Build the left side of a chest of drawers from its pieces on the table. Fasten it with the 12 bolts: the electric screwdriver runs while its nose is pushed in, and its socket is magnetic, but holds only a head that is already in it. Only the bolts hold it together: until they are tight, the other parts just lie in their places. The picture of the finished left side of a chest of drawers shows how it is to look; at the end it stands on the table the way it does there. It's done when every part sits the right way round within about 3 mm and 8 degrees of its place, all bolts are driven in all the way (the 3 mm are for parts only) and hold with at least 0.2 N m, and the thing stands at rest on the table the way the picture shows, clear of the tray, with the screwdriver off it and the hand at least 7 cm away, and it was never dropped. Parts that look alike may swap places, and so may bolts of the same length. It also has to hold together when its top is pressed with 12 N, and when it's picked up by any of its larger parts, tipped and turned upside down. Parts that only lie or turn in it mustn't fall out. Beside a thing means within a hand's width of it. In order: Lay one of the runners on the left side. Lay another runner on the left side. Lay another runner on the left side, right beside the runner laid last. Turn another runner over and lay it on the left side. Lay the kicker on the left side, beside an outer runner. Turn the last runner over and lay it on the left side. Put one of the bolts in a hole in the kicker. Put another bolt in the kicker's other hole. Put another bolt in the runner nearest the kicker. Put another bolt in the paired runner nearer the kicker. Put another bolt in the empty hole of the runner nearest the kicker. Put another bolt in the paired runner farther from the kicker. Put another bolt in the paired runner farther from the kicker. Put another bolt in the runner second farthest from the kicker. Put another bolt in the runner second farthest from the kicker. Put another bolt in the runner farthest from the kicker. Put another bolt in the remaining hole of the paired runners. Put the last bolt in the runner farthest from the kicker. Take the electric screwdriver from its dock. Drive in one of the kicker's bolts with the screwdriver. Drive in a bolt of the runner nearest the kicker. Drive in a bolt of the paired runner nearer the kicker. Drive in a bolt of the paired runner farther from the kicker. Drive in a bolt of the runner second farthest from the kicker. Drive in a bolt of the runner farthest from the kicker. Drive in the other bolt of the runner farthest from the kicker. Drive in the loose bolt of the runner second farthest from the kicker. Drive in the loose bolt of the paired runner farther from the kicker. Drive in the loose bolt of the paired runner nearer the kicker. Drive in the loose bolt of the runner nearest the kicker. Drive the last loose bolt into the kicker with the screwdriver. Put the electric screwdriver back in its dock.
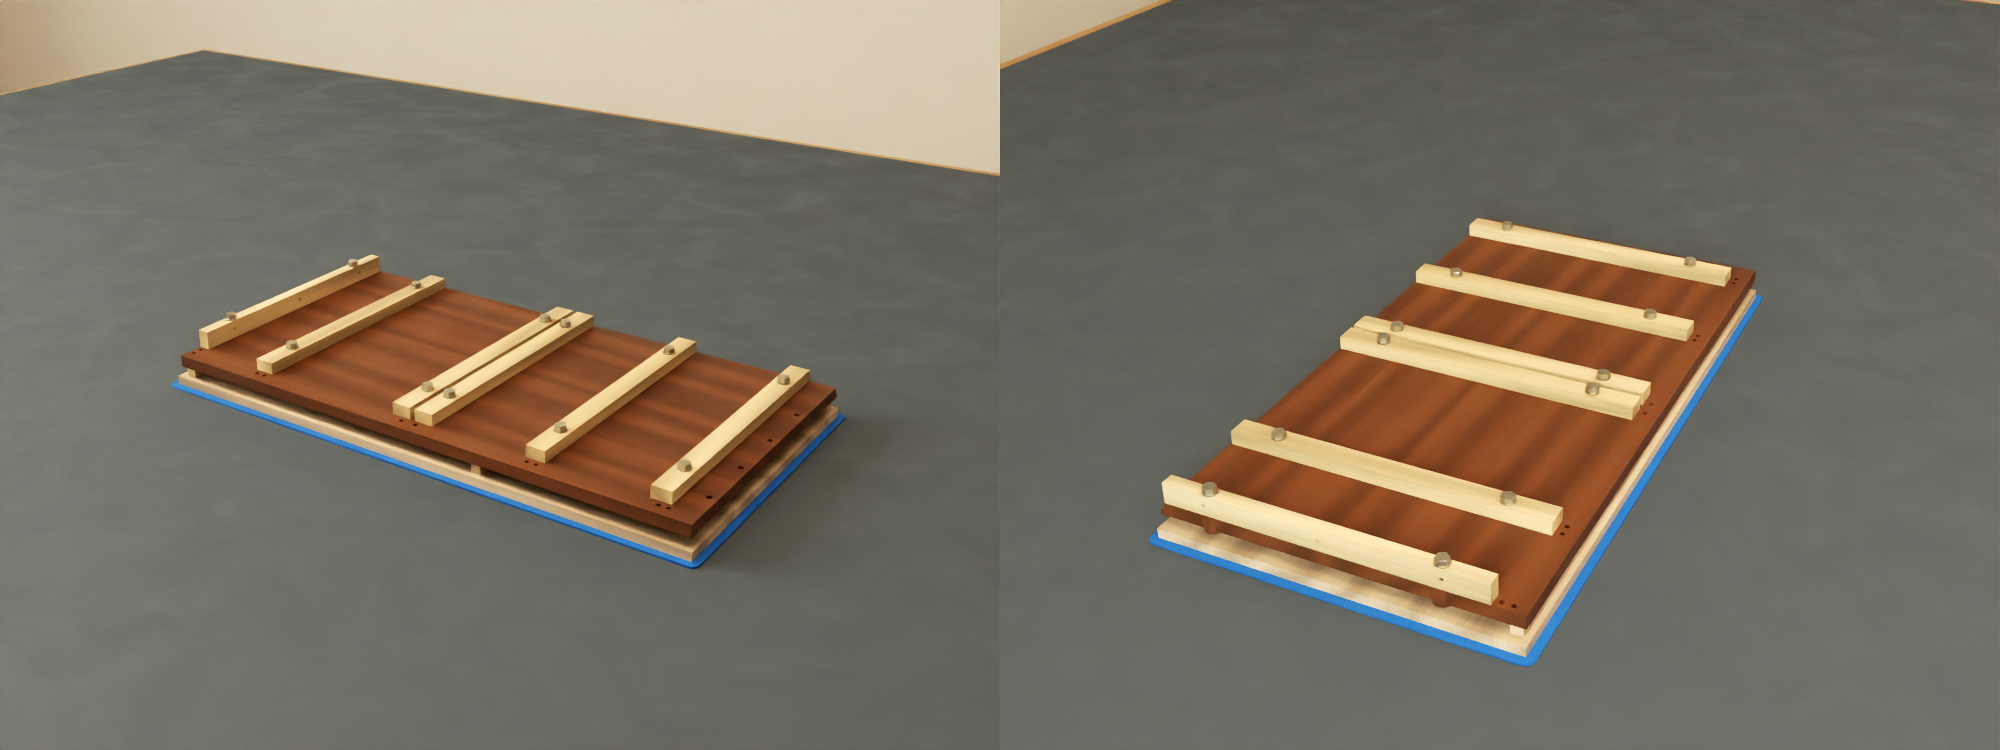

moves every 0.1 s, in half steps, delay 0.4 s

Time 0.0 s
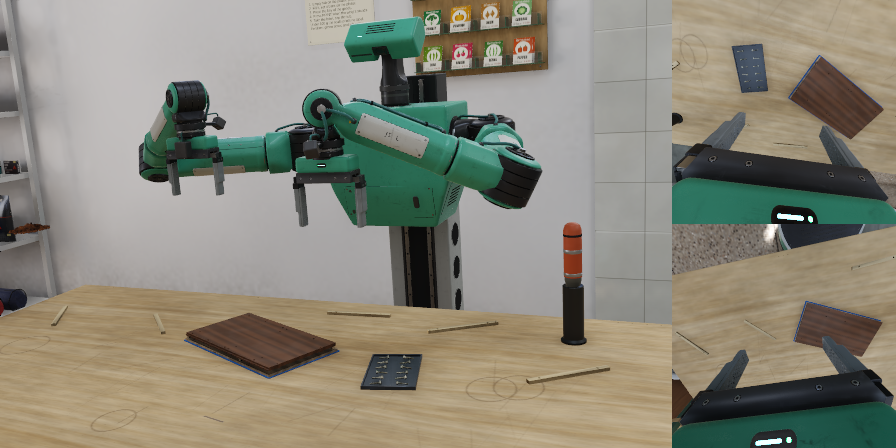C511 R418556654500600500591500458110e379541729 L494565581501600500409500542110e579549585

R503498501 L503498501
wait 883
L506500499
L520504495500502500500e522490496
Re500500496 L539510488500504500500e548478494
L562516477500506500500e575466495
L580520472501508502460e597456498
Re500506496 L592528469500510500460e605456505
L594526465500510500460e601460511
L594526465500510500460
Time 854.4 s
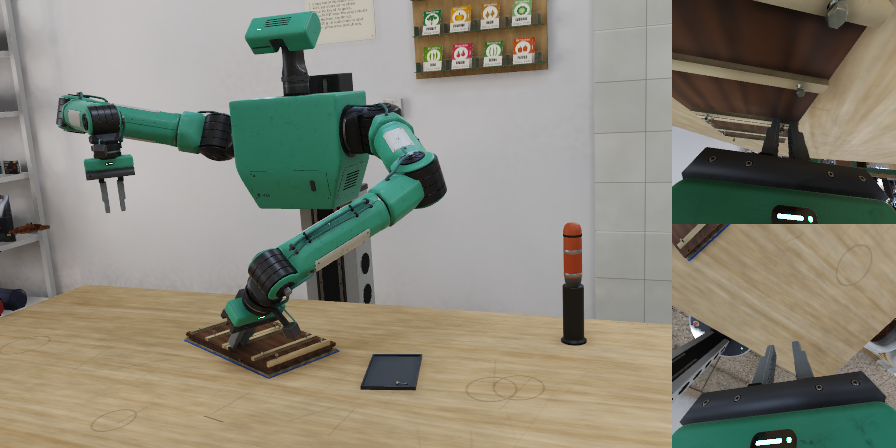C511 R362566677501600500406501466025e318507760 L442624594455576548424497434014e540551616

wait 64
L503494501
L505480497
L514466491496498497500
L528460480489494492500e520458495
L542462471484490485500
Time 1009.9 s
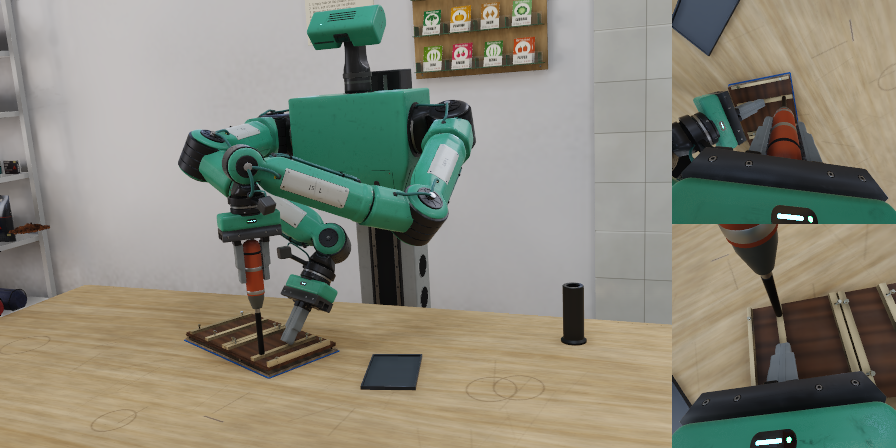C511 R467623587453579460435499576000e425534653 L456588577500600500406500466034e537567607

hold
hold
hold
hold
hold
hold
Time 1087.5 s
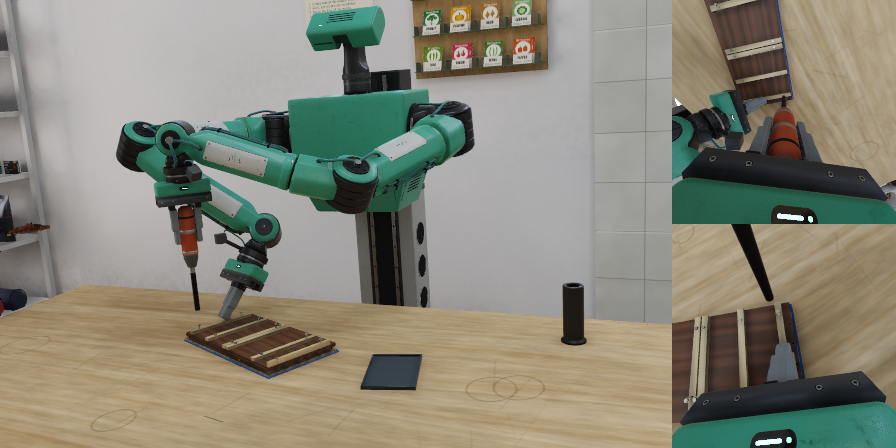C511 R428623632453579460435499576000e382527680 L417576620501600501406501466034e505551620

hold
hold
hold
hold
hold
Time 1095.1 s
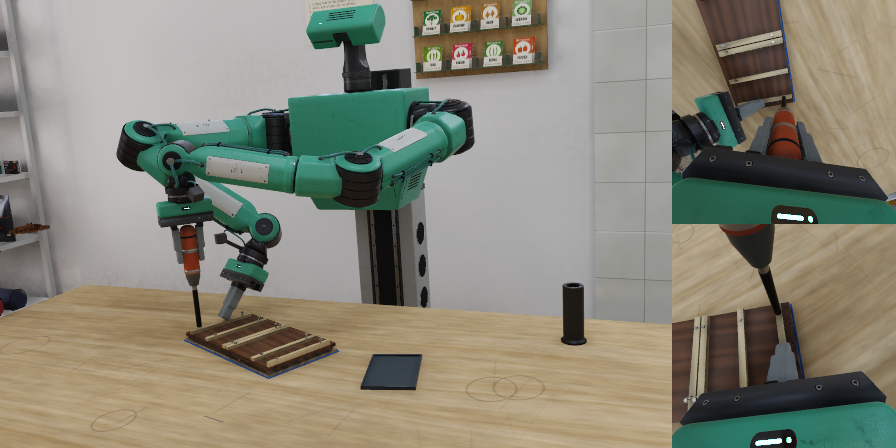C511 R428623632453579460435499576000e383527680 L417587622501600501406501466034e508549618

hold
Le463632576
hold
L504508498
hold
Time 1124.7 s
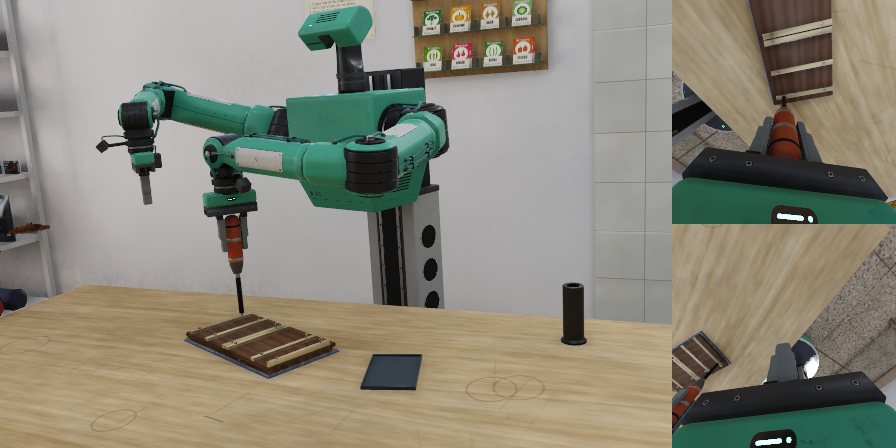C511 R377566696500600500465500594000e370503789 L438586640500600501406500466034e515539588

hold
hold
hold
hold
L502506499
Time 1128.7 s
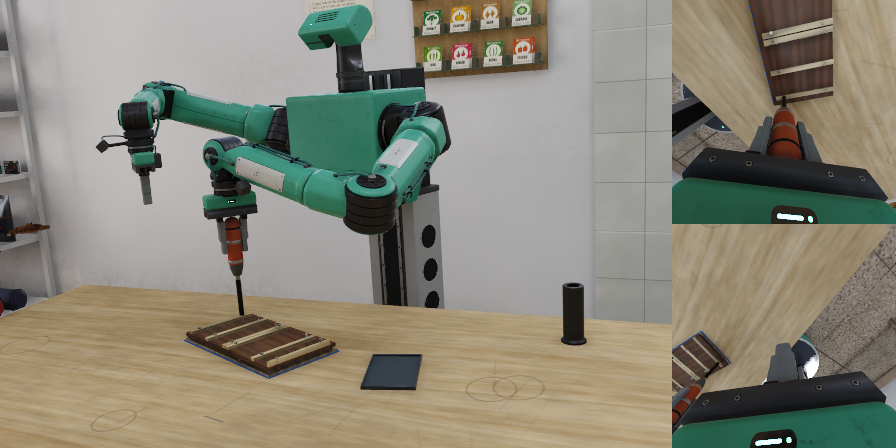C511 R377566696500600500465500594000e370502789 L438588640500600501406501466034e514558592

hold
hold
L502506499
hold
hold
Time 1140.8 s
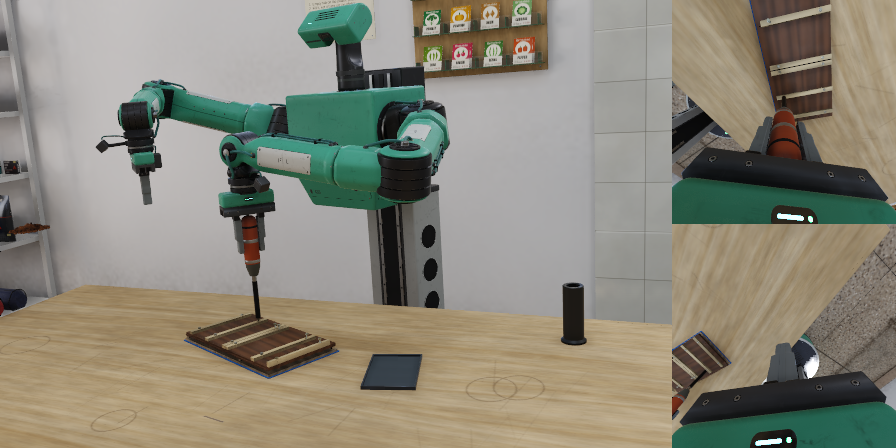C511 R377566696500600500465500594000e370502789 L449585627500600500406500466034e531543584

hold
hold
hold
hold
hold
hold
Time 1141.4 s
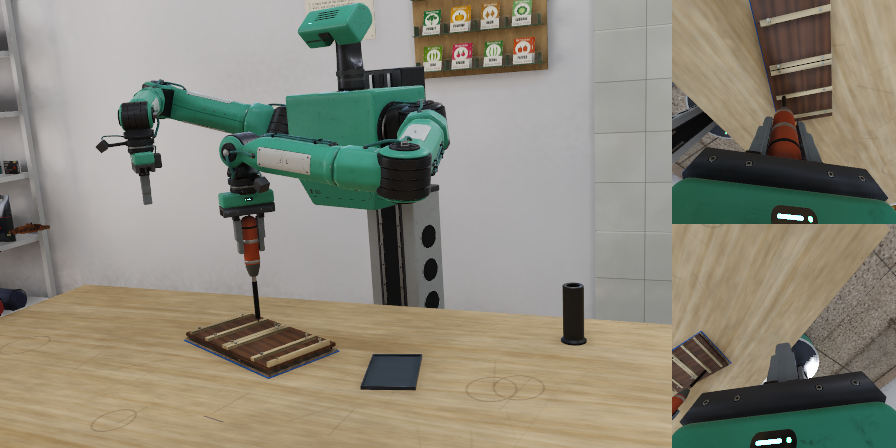C511 R377566696500600500465500594000e370502789 L449585627500600500406500466034e530543584

hold
L502502499
L502504499
L503504501
L503504501
hold
L503504501
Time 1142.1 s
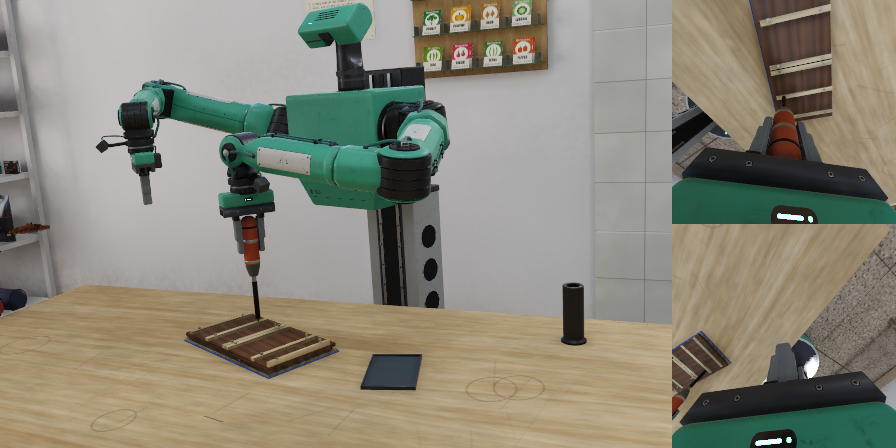C511 R377566696500600500465500594000e370502789 L449585627500600500406500466034e530543584

hold
L503504501
L503506501
hold
hold
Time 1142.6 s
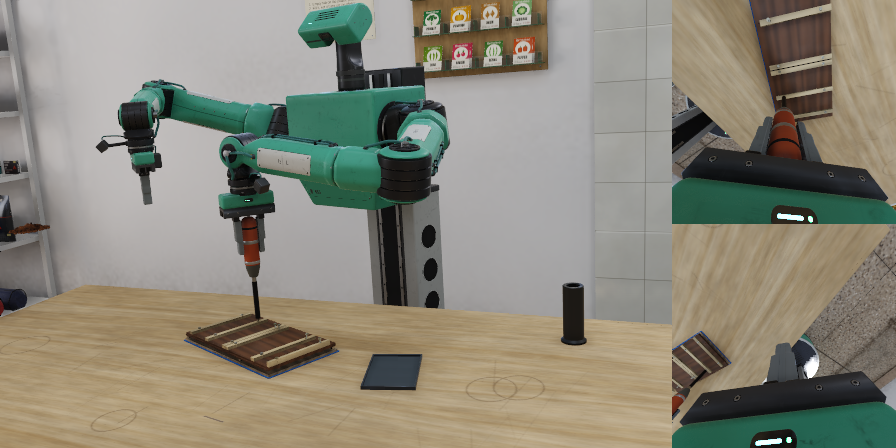C511 R377566696500600500465500594000e370502789 L449586627500600500406500466034e530543584

hold
hold
L502504499
hold
L503506501
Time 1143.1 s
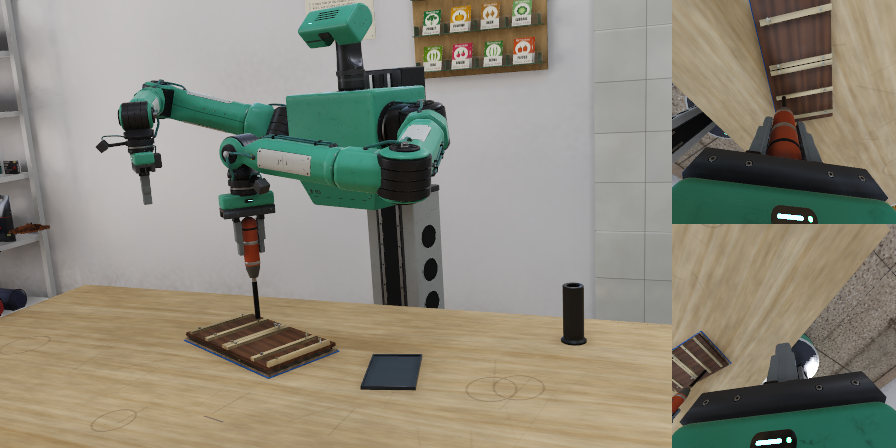C511 R377566696500600500465500594000e370502789 L449586627500600500406500466034e530543584

hold
hold
hold
hold
hold
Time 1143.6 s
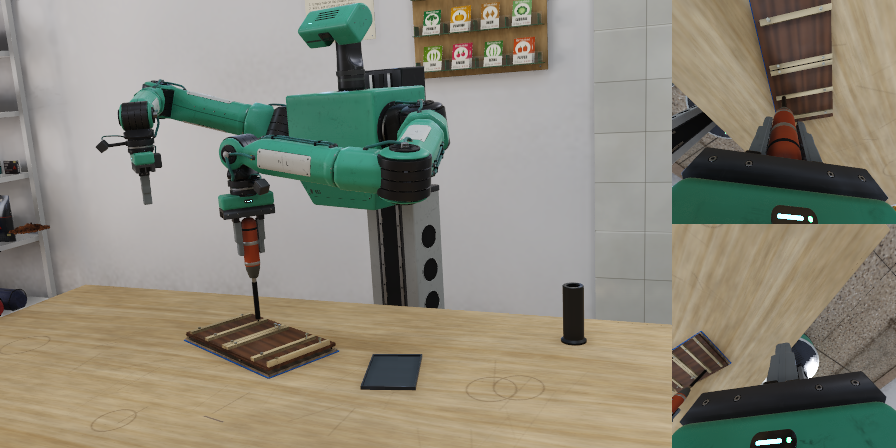C511 R377566696500600500465500594000e370502789 L449586627500600501406500466034e530543584

hold
L503506501
hold
hold
hold
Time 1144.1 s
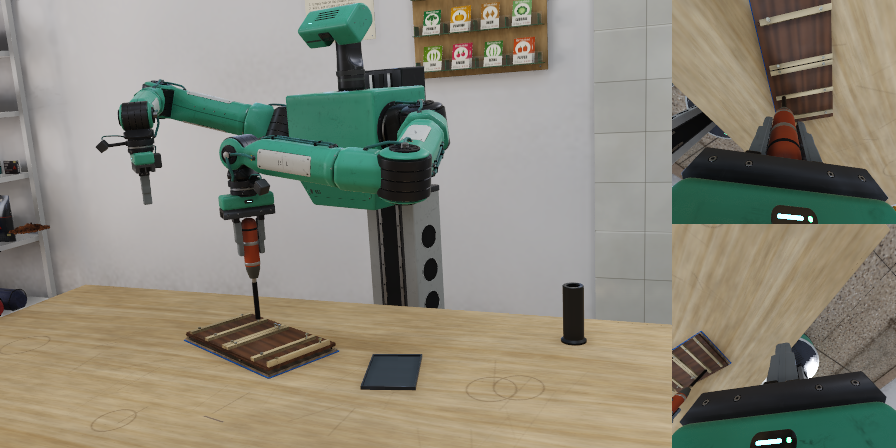C511 R377566696500600500465500594000e370502789 L449587627500600500406500466034e530543584

hold
hold
L503506501
hold
hold
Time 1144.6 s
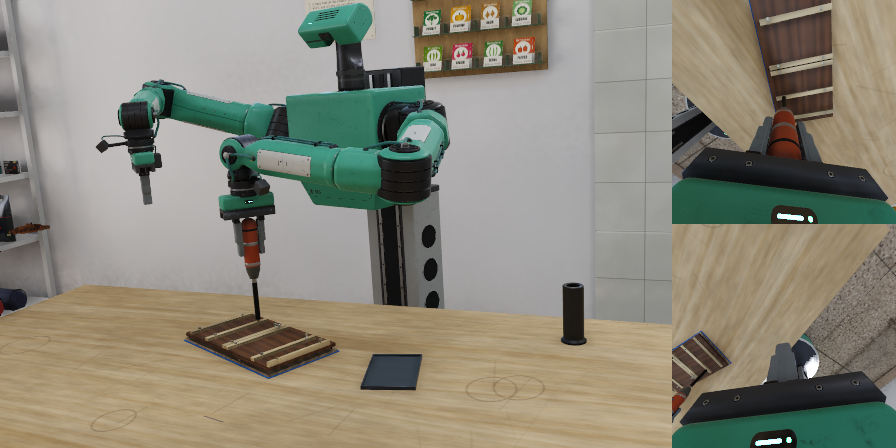C511 R377566696500600500465500594000e370502789 L449587627500600500406500466034e530544584

hold
hold
hold
hold
hold
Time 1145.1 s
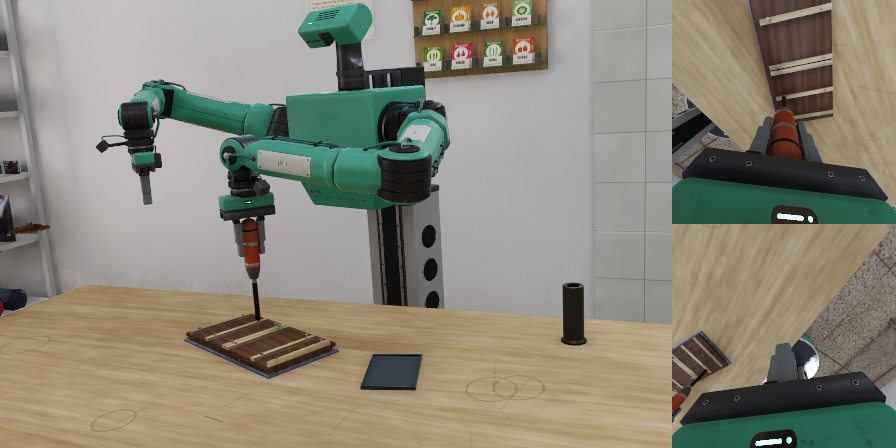C511 R377566696500600500465500594000e370502789 L449587627500600500406500466034e530544584

Le485628529
hold
hold
L502504499
hold
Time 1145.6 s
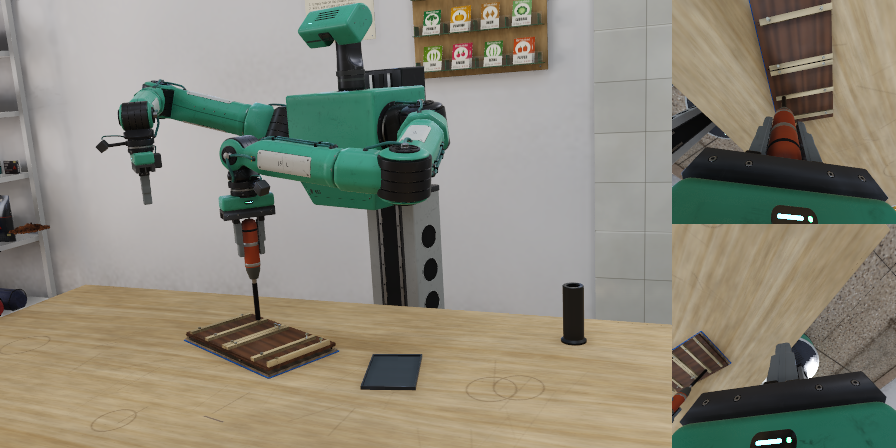C511 R377566696500600500465500594000e370502789 L449587627500600500406500466034e530544584

hold
hold
L502506499
hold
hold
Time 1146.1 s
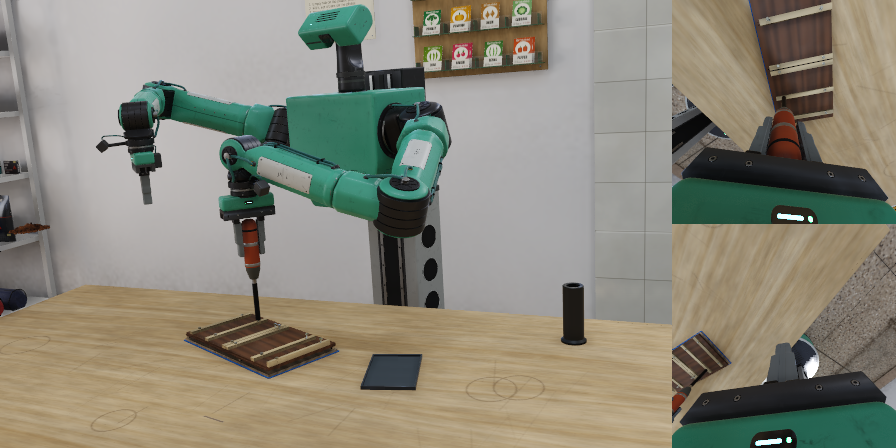C511 R377566696500600500465500594000e370502789 L449587627500600500406500466034e528559588

hold
hold
L503506501
hold
hold
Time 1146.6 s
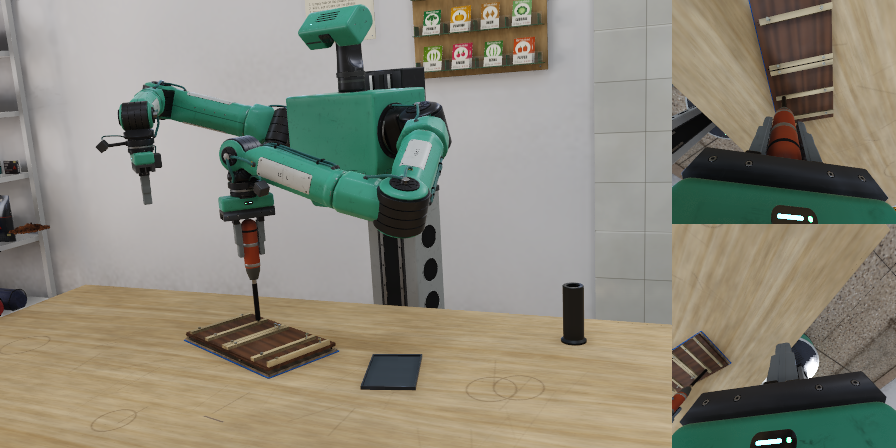C511 R377566696500600500465500594000e370502789 L449587627500600500406500466034e528559588

hold
hold
hold
hold
L502506499
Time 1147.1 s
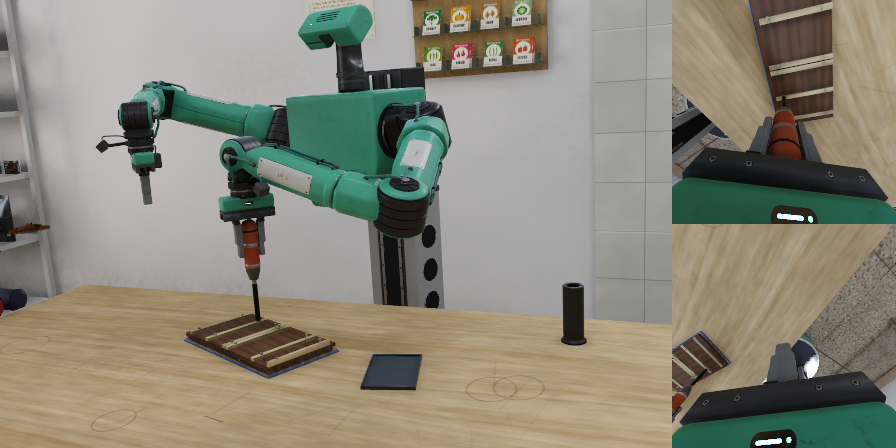C511 R377566696500600500465500594000e370502789 L449588627500600500406500466034e528560588

hold
hold
hold
hold
hold
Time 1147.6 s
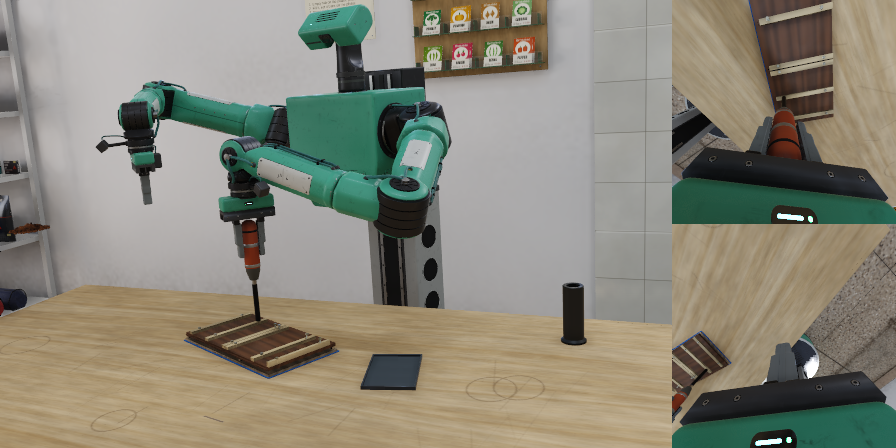C511 R377566696500600500465500594000e370502789 L449588627500600500406500466034e529560588

L503506501
hold
hold
hold
hold
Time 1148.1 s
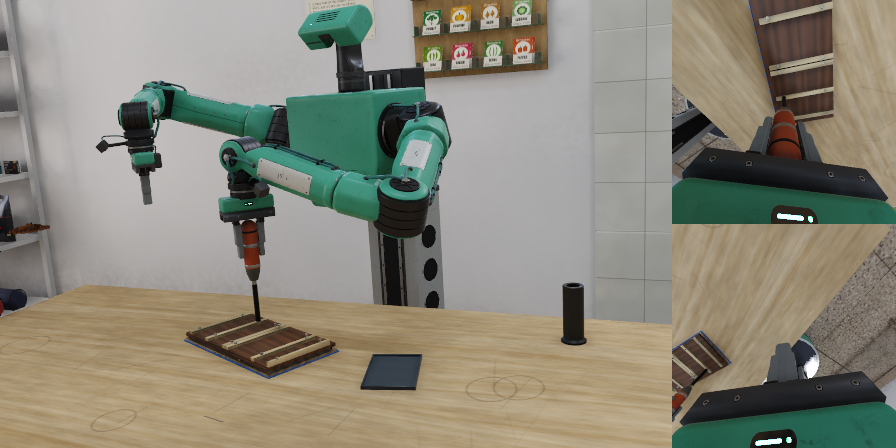C511 R377566696500600500465500594000e370502789 L449588627500600500406500466034e529560588

hold
hold
hold
hold
hold
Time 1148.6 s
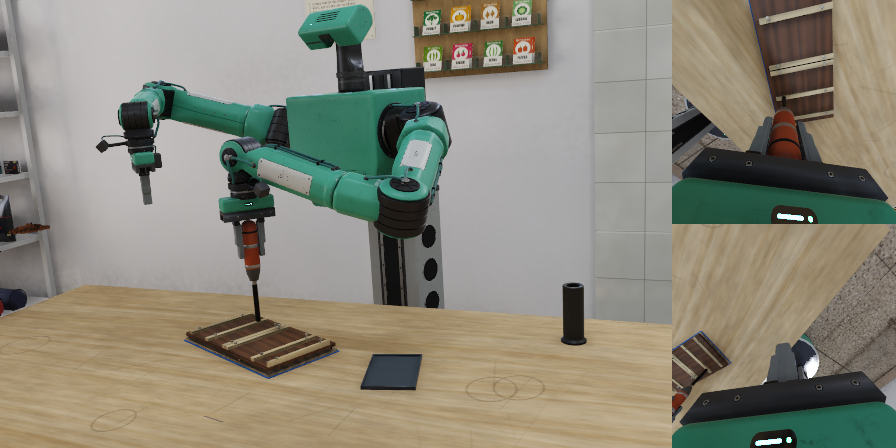C511 R377566696500600500465500594000e370502789 L449588627500600500406500466034e529560588

hold
L503506501
hold
hold
hold
hold
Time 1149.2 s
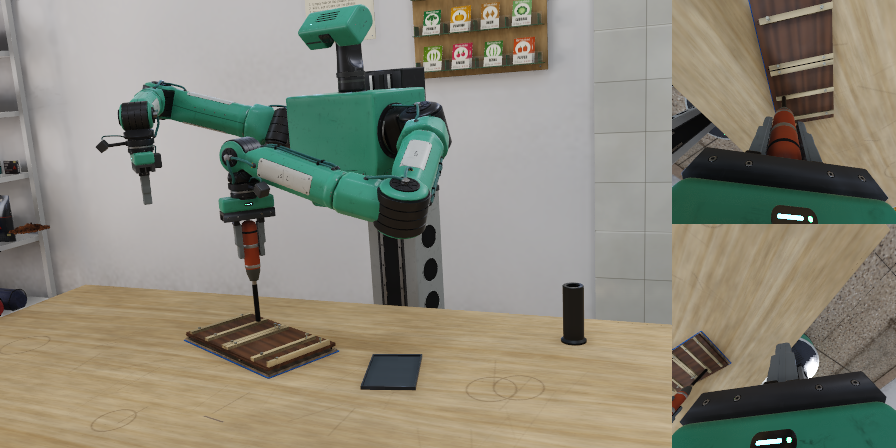C511 R377566696500600500465500594000e370502789 L449588627500600500406500466034e529560588

hold
hold
Le482600542
hold
L502508499
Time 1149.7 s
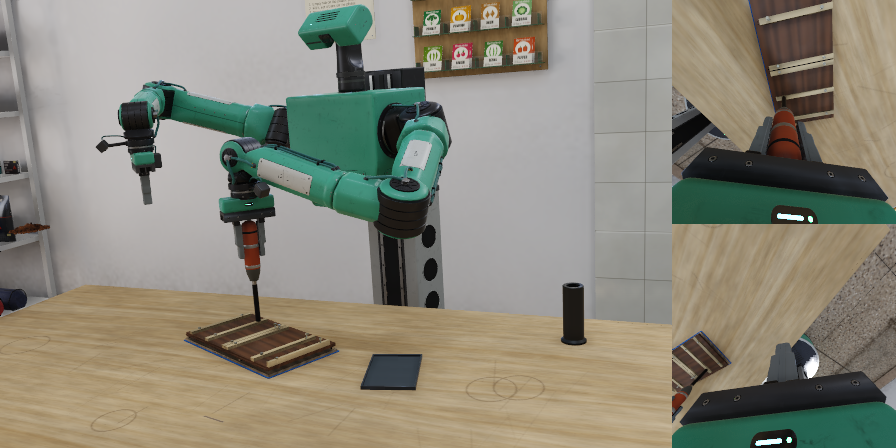C511 R377566696500600500465500594000e370502789 L449588627500600500406500466034e529560588

hold
hold
hold
hold
hold
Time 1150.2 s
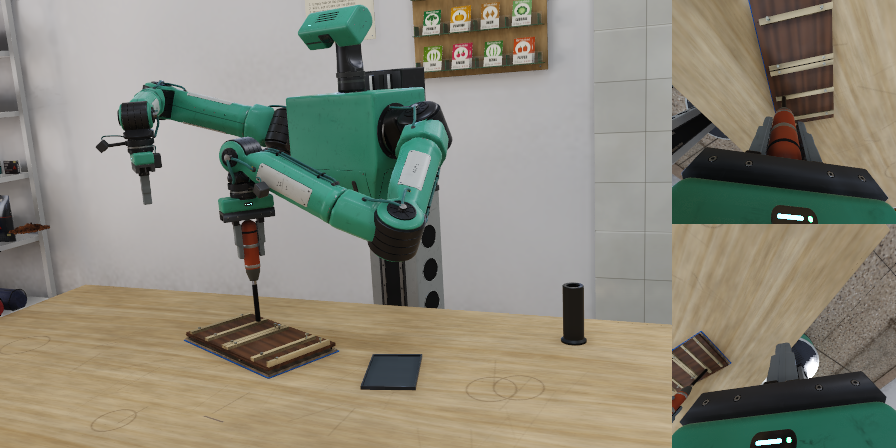C511 R377566696500600500465500594000e370503789 L449588627500600500406500466034e526572593

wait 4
L503496501e503492496
L503480501e501470488
L510464493e510446475
L521448479e525426465
L536448460e551416462
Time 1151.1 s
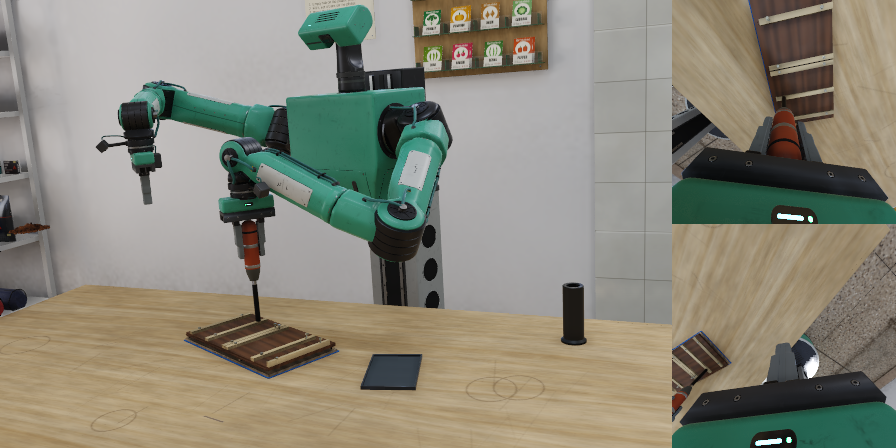C511 R377566696500600500465500594000e370503789 L449588627500600500406500466034e526572593

L549460445e576412463
L547476446e575426472
L534488461e555446485
L519494480e531468491
hold
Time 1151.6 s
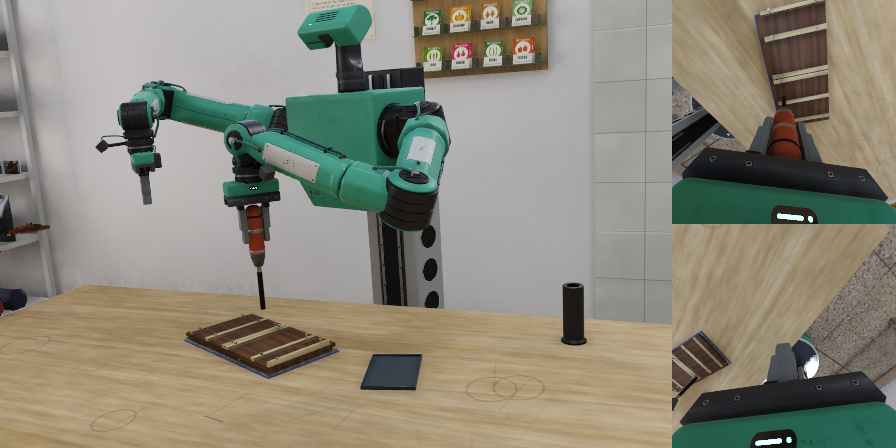C511 R377566696500600500465500594000e370502789 L454578621500600500406500466034e532556586

L503498501498500501500
hold
hold
hold
hold
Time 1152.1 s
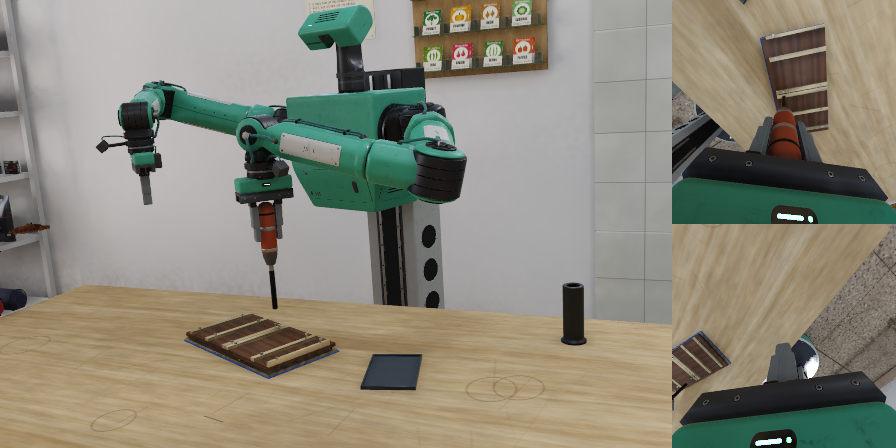C511 R377566696500600500465500594000e370503789 L460576613500600500406500466034e545543582

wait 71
L501504502
L498518505
L499530507
L499532507
L500524504
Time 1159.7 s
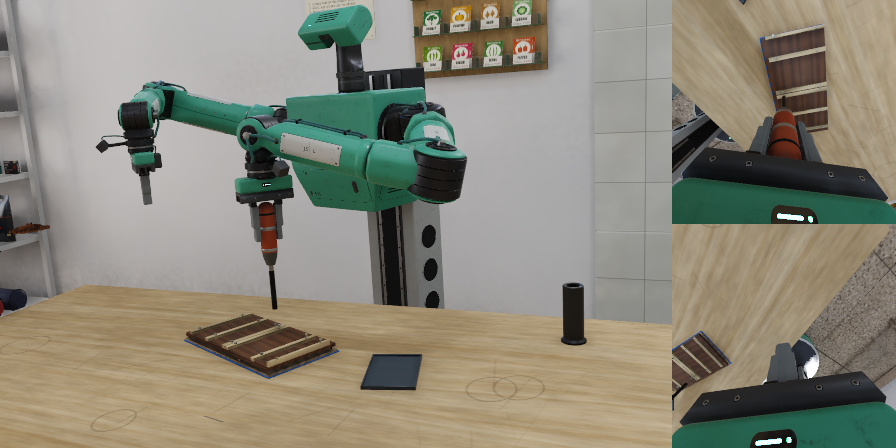C511 R377566696500600500465500594000e370503789 L460577613500600500406499466034e545543582

L501512502
L503504501
L504500503
L502500504
L501500502
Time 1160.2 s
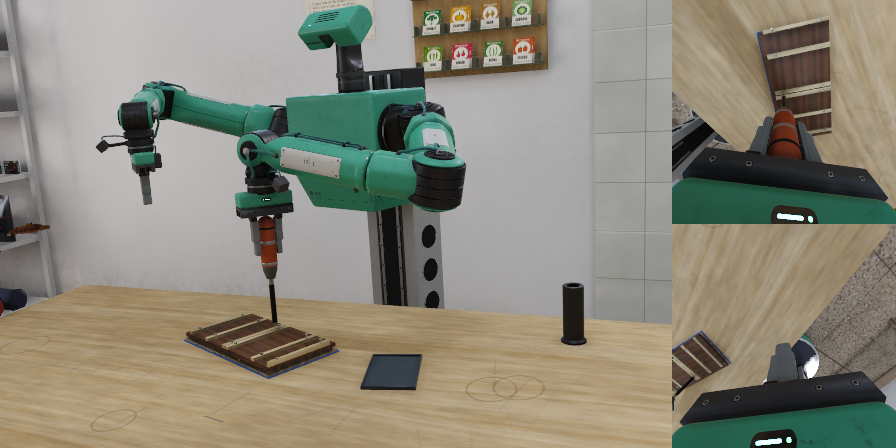C511 R377566696500600500465500594000e370503789 L459585615500600500406500466034e545547582

hold
hold
hold
hold
hold
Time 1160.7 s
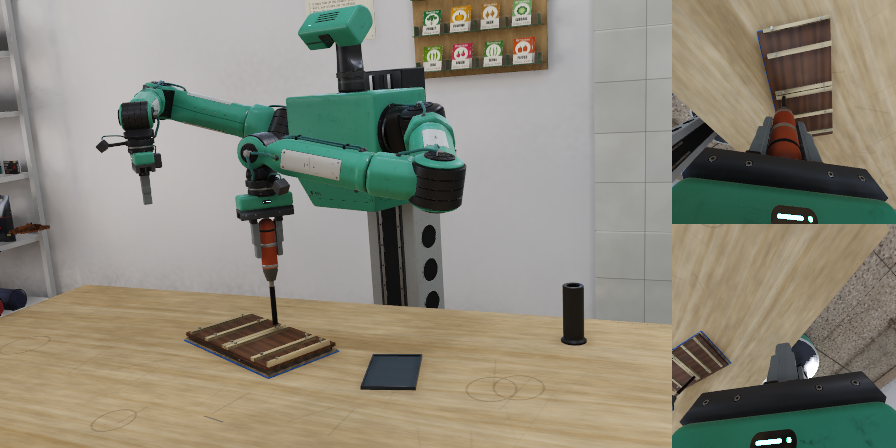C511 R377566696500600500465500594000e370503789 L459586615500600500406500466034e545548582

hold
hold
hold
hold
L503500501
L503502501
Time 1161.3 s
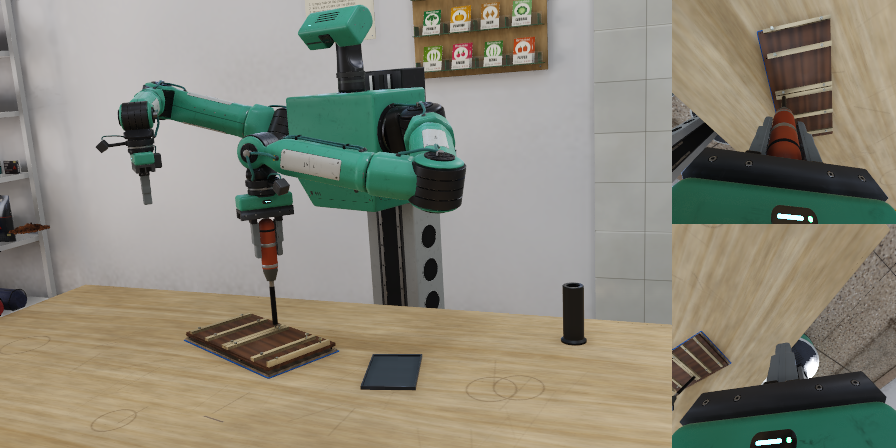C511 R377566696500600500465500594000e370503789 L459586615500600500406500466034e545548582

L503504501
L503506501
hold
hold
L501504502
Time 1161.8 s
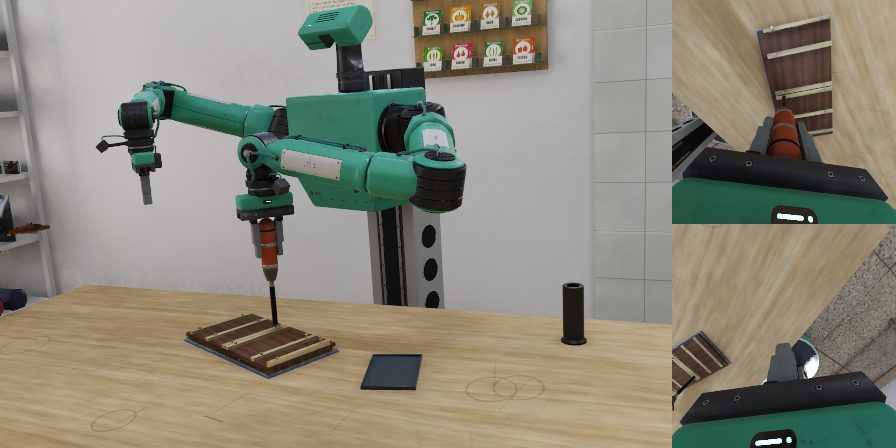C511 R377566696500600500465500594000e370503789 L460586615499600500406499466034e545548582

L501506502
hold
hold
hold
L503506501
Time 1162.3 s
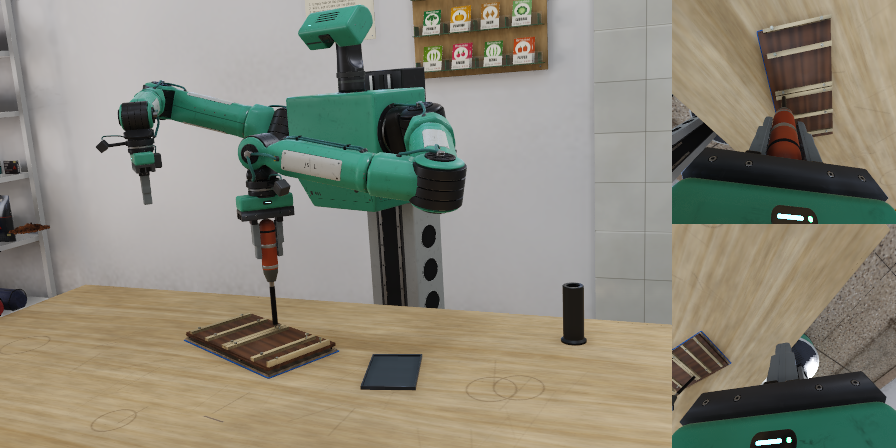C511 R377566696500600500465500594000e370503789 L460586615499600500406499466034e545548582

hold
hold
hold
hold
L503506501
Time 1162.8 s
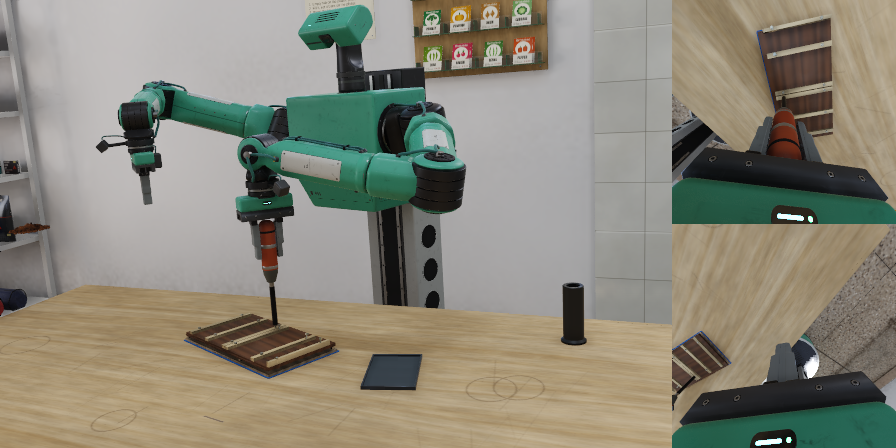C511 R377566696500600500465500594000e370503789 L459586615500600500406499466034e545548582

hold
hold
hold
hold
L503506501
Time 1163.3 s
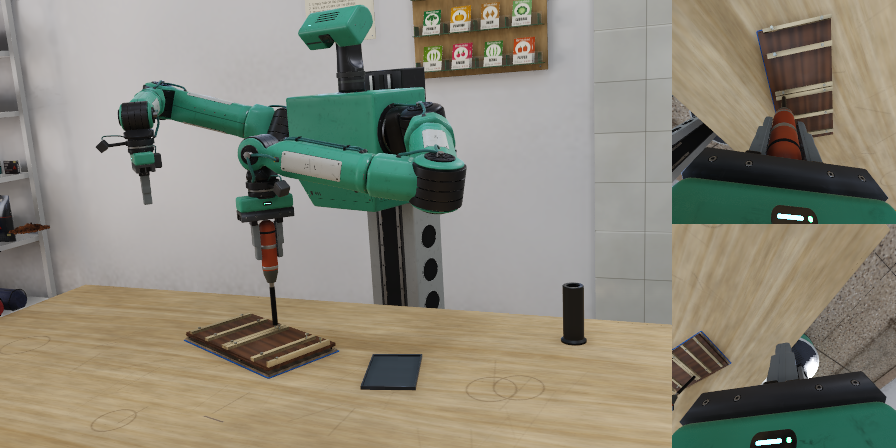C511 R377566696500600500465500594000e370503789 L459587615499600500406499466034e545548582

hold
hold
hold
L501506502
hold
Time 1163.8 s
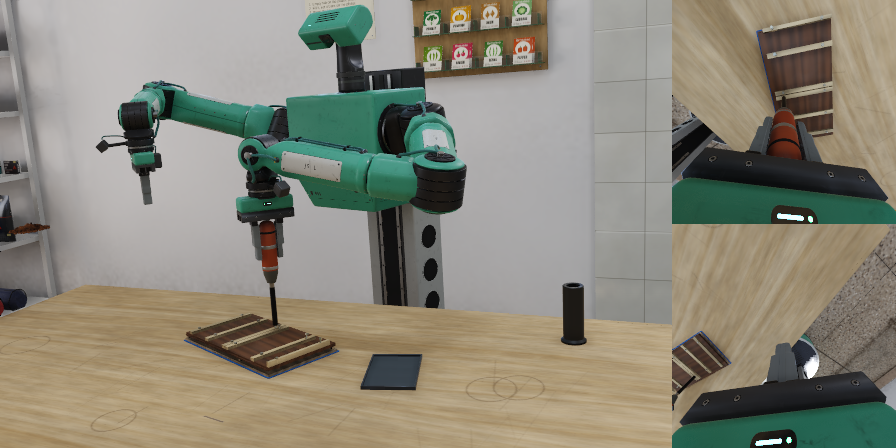C511 R377566696500600500465500594000e370503789 L460587615499600500406499466034e545549582

hold
hold
L503506501
hold
hold
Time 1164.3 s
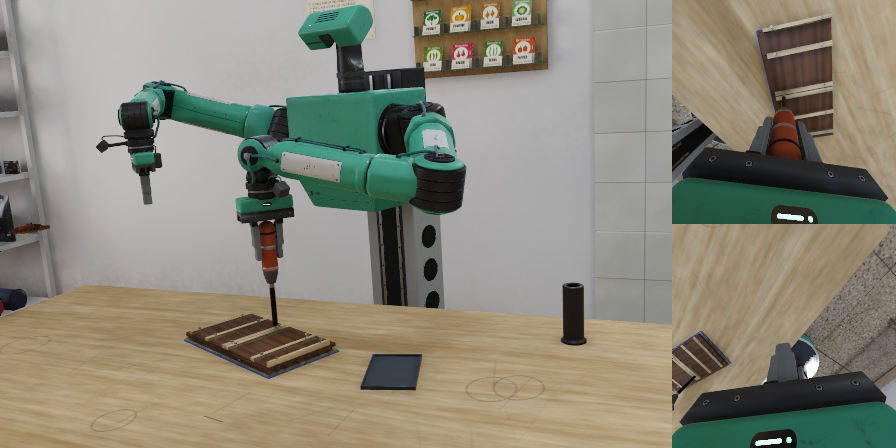C511 R377566696500600500465500594000e370503789 L459587615500600500406500466034e545549582

hold
hold
hold
hold
hold
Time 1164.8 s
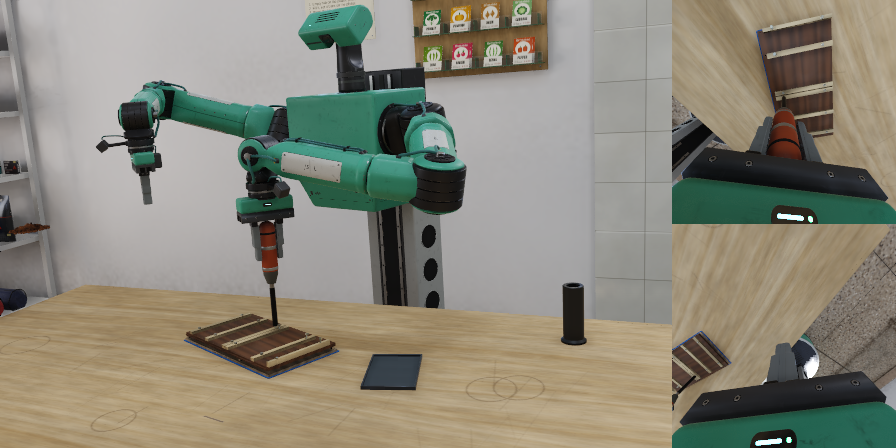C511 R377566696500600500465500594000e370503789 L459587615500600500406499466034e545549582

Le482614531
hold
hold
hold
hold
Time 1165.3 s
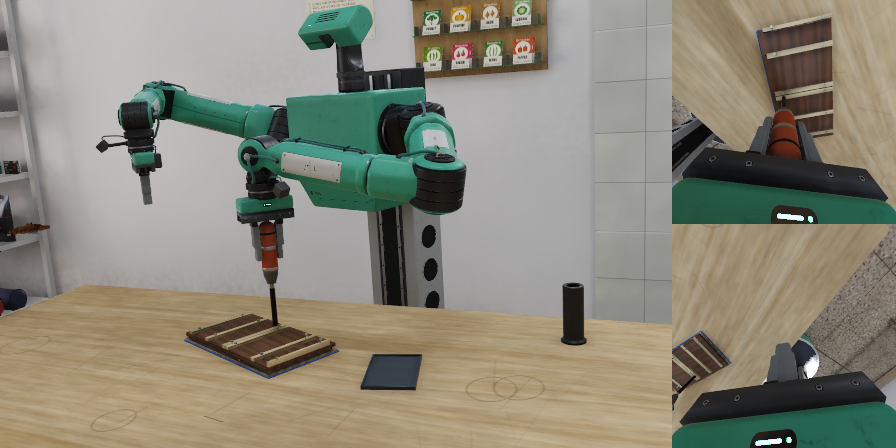C511 R377566696500600500465500594000e370503789 L459587615500600500406499466034e545549582

hold
L502506499
hold
L503506501
hold
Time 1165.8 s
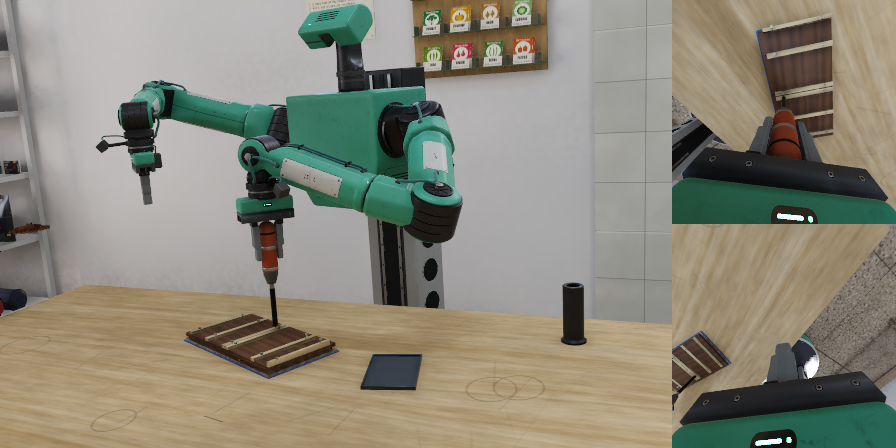C511 R377566696500600500465500594000e370502789 L459587615499600500406499466034e543563586

L501506502
hold
hold
L503506501
hold
